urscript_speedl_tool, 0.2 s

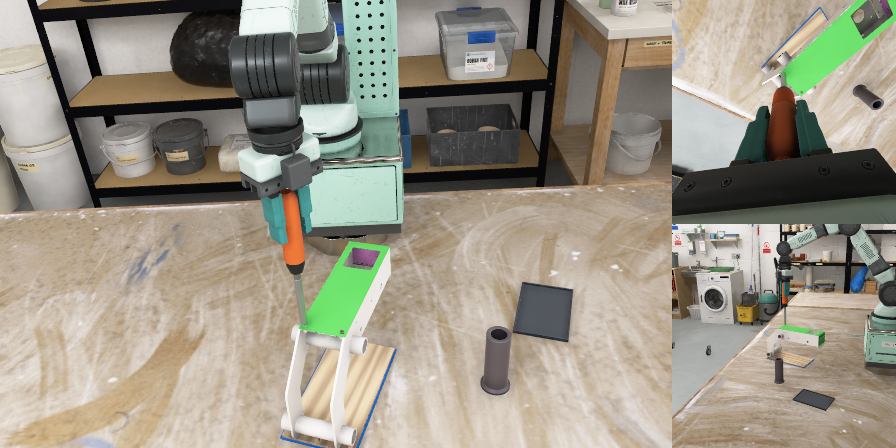R -97 464 729, 1 100 -1, 79 0 62, 29. Camera 1579, -4 54 84, 100 8 0

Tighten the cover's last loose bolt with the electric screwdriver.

speedl(in_tool([0.000, 0.000, 0.005, 0.00, 0.00, 0.00]), a=5)
rq_move(254)
